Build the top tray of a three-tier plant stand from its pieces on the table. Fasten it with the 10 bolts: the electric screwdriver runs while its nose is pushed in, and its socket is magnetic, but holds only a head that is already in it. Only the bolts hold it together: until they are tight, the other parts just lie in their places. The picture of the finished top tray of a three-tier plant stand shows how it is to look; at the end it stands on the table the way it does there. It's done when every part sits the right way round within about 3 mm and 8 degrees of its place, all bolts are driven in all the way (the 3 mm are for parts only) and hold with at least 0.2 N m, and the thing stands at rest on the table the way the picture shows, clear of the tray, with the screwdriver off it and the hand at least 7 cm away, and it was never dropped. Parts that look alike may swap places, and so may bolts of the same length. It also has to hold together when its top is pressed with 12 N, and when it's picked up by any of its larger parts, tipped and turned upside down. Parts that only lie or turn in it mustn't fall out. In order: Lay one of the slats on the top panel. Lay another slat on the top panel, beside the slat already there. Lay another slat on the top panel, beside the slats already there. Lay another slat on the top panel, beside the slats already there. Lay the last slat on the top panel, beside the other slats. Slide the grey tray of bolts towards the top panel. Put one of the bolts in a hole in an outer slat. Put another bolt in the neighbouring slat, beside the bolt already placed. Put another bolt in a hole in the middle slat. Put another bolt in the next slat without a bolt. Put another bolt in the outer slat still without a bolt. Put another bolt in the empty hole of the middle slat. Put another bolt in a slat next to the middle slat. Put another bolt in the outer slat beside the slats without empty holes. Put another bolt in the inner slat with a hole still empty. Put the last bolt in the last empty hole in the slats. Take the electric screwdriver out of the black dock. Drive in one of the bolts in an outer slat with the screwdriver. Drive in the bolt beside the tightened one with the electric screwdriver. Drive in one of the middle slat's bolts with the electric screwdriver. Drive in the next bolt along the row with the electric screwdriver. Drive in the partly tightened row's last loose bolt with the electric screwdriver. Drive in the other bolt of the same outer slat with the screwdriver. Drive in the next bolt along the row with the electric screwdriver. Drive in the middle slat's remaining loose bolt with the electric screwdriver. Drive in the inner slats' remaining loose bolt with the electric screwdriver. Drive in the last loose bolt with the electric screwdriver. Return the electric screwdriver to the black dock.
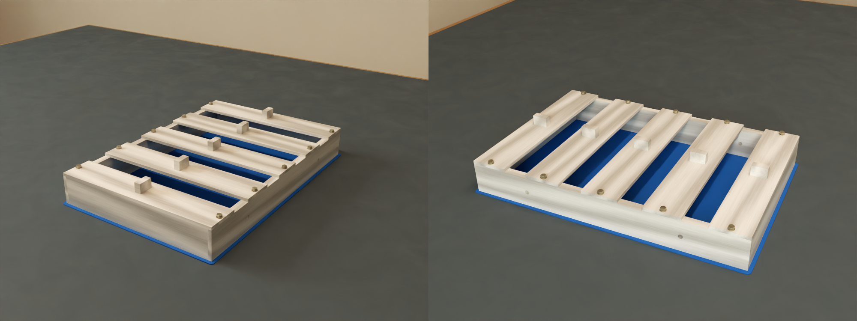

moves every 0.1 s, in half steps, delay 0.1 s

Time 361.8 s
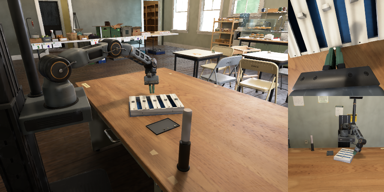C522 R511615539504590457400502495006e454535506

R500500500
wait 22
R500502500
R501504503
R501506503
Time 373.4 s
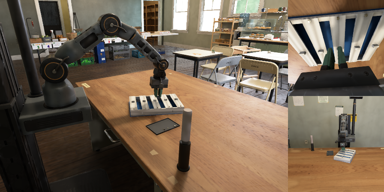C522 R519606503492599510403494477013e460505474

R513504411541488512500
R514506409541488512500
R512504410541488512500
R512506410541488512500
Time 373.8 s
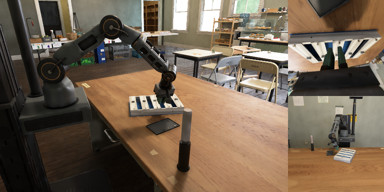C522 R521607483481590538406494467013e466508458

R514510409539488513500
R515516408535490511500
R515526408534490510500
R515534417529492510500
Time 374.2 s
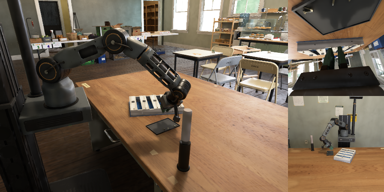C522 R524609463470574560409497458013e473522442

R509540443521494507500
R502542469514496503500
R499534486
R501524494
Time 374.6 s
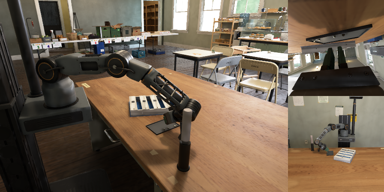C522 R526618449463560571412501453013e475544432

R501512498
hold
hold
hold
hold
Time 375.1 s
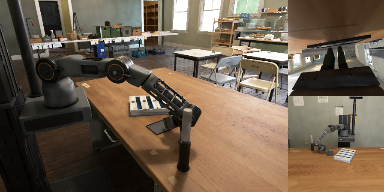C522 R526620449463560571412500453013e475546432

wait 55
R500506500500498500500
R498510499
R498512499500498500500
R498510499500498500500
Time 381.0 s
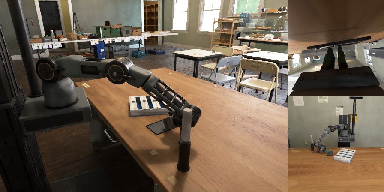C522 R526621449462560570412500452013e475547432

R500508500
R500504500500498500500
hold
hold
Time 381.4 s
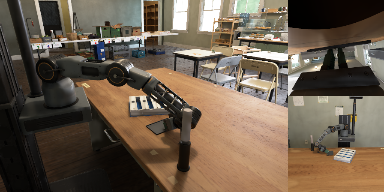C522 R526623449461560570413500451013e475549432

R500502500500500500487
hold
hold
hold
hold
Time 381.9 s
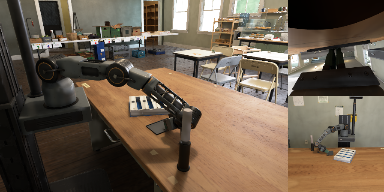C522 R526623448461560570413500451006e475550432

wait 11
R501500503
R501486503497500501500
R500464504494498499500
R491450525487494495500
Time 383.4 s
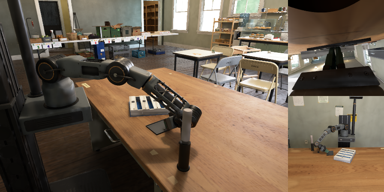C522 R526619449461562568413500451005e475545433

R477448553478490490500
R467456575470488488500
R463466582465486485500
R464474588463484484500
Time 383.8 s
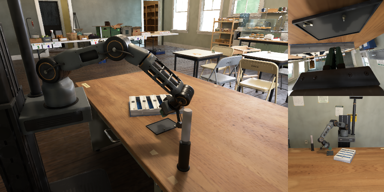C522 R520610464462578551417496444005e472520445

R463478589463484484500
R462482591461484483500
R461484588459482484500
R464488588459482484500
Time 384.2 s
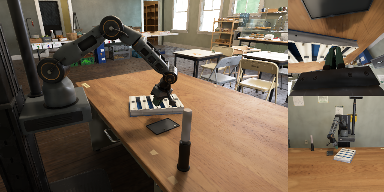C522 R512606483469593521424489436005e464505462

R467492587460482482500
R468496590460484482500
R468500592460484482500
R467502594460484482500
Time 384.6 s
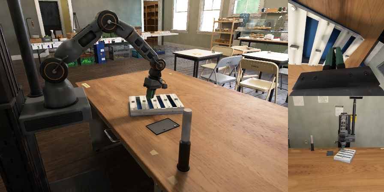C522 R505605500480598492430480432005e458502475

R466502593460484482500
R467506591463484484500
R467508591465484485500
R467518583468486487500
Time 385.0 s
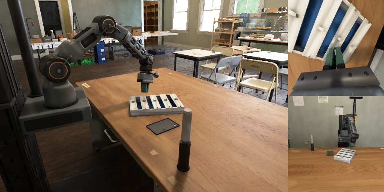C522 R498606521495593463435468431005e451506494

R469528575472488489500
R478534554480492491500
R488536530490496494500
R494530510495498497500
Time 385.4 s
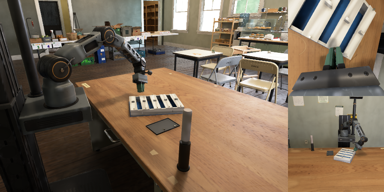C522 R492612535506584446437461433005e446519508

R499522502
R500512500
R501504498
hold
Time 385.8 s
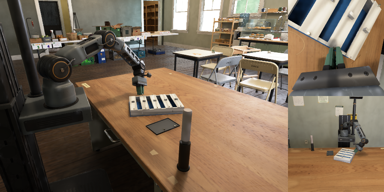C522 R492616536506583445437460433005e446524510

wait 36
R500502500
hold
R500504500
hold
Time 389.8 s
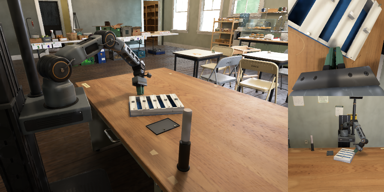C522 R492616536506583445437460433005e446524510

R503502499
hold
R500502500
R497502501
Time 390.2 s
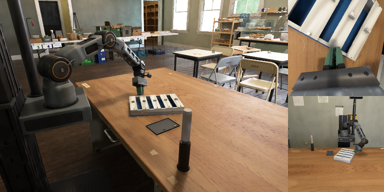C522 R492616536507583445437460433005e446525510

hold
R498502499
R499502497
hold
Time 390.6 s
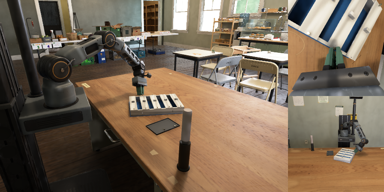C522 R492616536507583445437460433005e446525510

R501504498
hold
hold
hold
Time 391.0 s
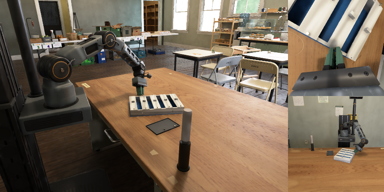C522 R492617535506583445437460433005e446525510

hold
hold
hold
hold
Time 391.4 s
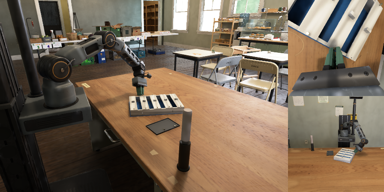C522 R492617535506583445437460433005e446525510

hold
hold
hold
hold
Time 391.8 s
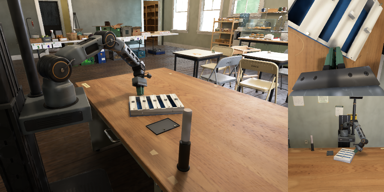C522 R492617535506583445437460433005e446525510

hold
hold
hold
hold
hold
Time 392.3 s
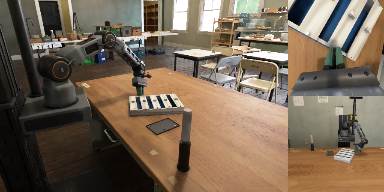C522 R492617535506583445437460433005e446525510

hold
hold
hold
hold
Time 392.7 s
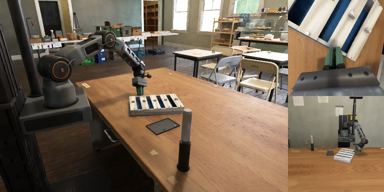C522 R492617535506583445437460433005e446525510

hold
hold
hold
hold
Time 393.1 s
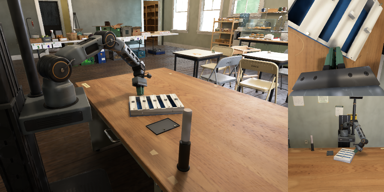C522 R492617535506583445437460433005e446525510

hold
hold
hold
hold
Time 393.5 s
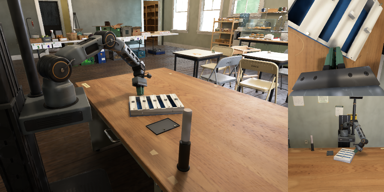C522 R492617535506583445437460433005e446525510

hold
hold
hold
hold
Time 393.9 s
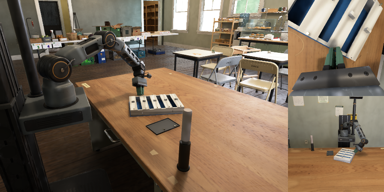C522 R492617535506583445437460433005e446525510

hold
hold
hold
hold
hold
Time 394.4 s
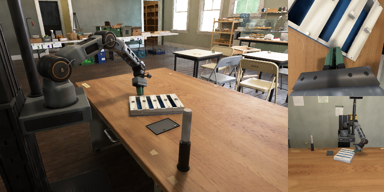C522 R492617535506583445437460433005e446525510

hold
hold
hold
hold
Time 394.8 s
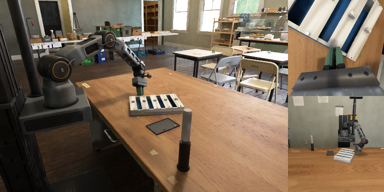C522 R492617535506583445437460433005e446525510

hold
hold
hold
hold
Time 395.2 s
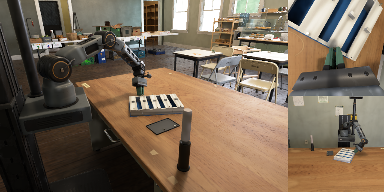C522 R492617535506583445437460433005e446525510

hold
hold
hold
hold
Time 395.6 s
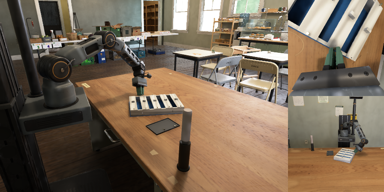C522 R492617535506583445437460433005e446525510

hold
hold
hold
hold
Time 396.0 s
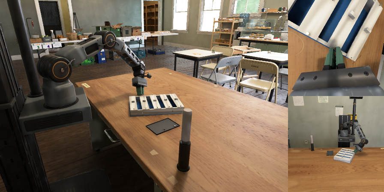C522 R492617535506583445437460433005e446525510

hold
hold
hold
hold
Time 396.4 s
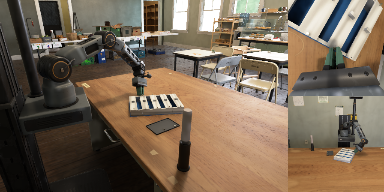C522 R492617535506583445437460433005e446525510

hold
hold
hold
hold
hold
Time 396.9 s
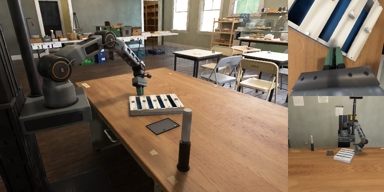C522 R492617535506583445437460433005e446525510

hold
hold
hold
hold
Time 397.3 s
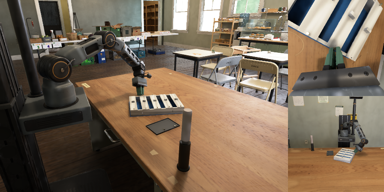C522 R492617535506583445437460433005e446525510

hold
hold
hold
hold
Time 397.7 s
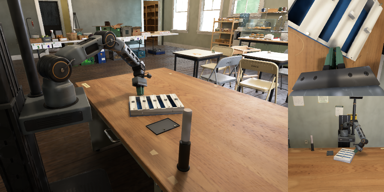C522 R492617535506583445437460433005e446525510

hold
R500502500
hold
R500504500500500500514
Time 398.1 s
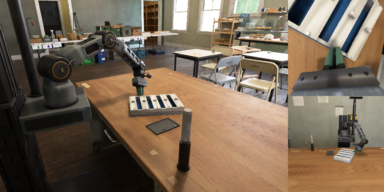C522 R492617535506583445437460433005e446525510

R500504500500500500508
hold
hold
R500498500
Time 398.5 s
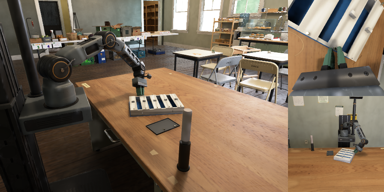C522 R492618536506583445437460433016e447525510

R502486501502500501500
R502468501505502503500
R507458479512506507500
R519458446521508512500
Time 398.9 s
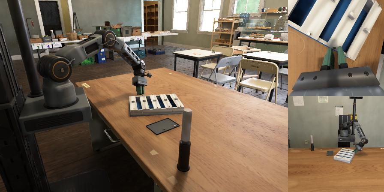C522 R492613535505585447437461432013e447520507

R528470422529510514500
R531482412532512516500
R531492409534512517500
R530496411536512518500
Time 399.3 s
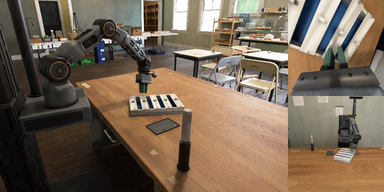C522 R497608521493593464436468430013e451509496

R528496410538514519500
R527494407538514519500
R527492407538514519500
R528492410539514520500
